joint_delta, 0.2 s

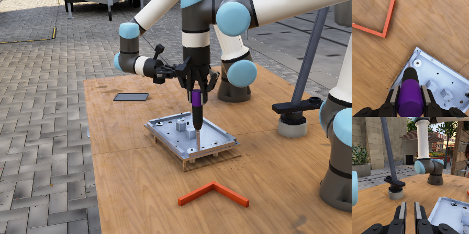R joints -12 19 111 44 57 2, 350 -211 955, -71 70 -6, 70 71 0, 12. L joints 21 -8 115 105 89 66, 393 143 993, -2 -2 -100, 71 -71 0, 31. Camera 708 1235 1393, -21 -90 -38, -97 24 -4

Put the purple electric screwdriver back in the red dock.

R500500500500500499500 L499501507509498499469
